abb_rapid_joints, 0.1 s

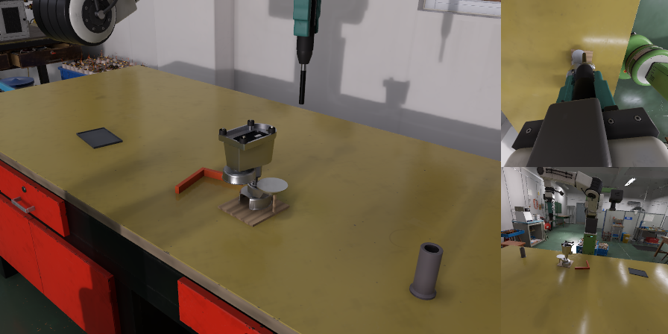R joints -10 110 77 100 -112 -98 -18, 628 -297 1204, 1 0 -100, -97 -25 0, 33. Torso joints 429. Base. Camera -114 -842 1346, 67 61 -43, 68 -73 2
MoveAbsJ [-10.1,110.2,77.1,99.5,-112.0,-98.4,-17.7], vmax, fine, tool0;
g_MoveTo 32.6;
Set_torso [428.7];
Set_base [0.0,0.0,0.0];

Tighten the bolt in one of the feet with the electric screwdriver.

MoveAbsJ [-18.0,107.6,75.6,107.2,-111.2,-97.7,-17.1], vmax, fine, tool0;
g_MoveTo 0.2;
Set_torso [430.7];
